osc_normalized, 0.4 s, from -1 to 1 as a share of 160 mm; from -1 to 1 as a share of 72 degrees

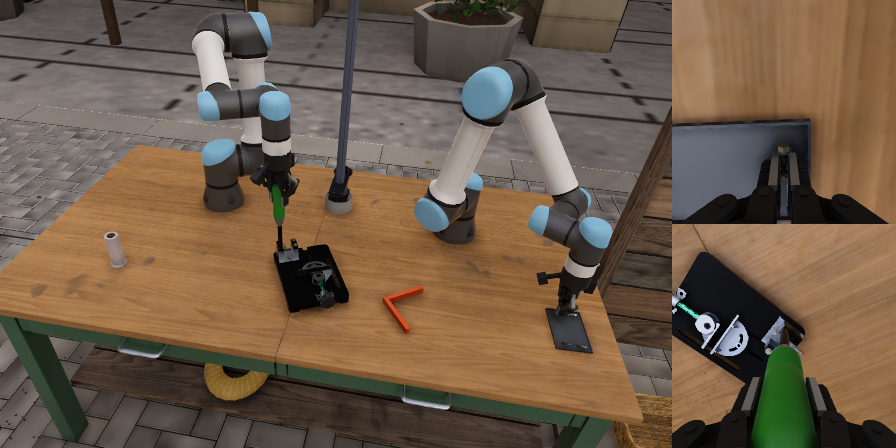R 370 -116 265, 0 0 -100, -42 -91 0, 33. L 405 716 33, 0 0 -100, -100 1 0, 4. Camera 1505 226 1048, -79 -12 -60, -18 98 3

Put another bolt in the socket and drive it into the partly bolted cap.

[0.000, 0.000, 0.000, 0.000, 0.000, 0.000, 0.45, 0.001, 0.001, 0.152, 0.000, 0.000, 0.000, 0.90]
